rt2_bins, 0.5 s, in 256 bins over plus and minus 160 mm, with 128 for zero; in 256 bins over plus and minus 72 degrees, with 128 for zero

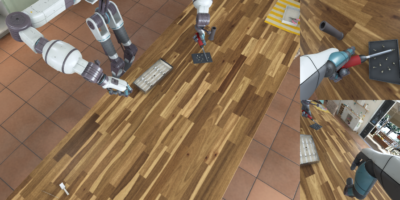R 559 -581 283, 0 0 -100, 86 51 0, 17, tips 25 32 133, 26 85 135, 9 55 93. L 614 215 50, -29 -49 -82, -10 -84 53, 0, tips 83 -118 98, 32 -40 85, 7 -40 74. Base. Camera 1125 -1093 1469, -30 42 -86, 82 58 0

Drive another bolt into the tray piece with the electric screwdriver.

0 128 128 128 128 128 128 218 128 128 128 128 128 128 128 128 128 133 125 126 128 128 128 255 128 128 128 128 128 128 128 128 128 128 128 128
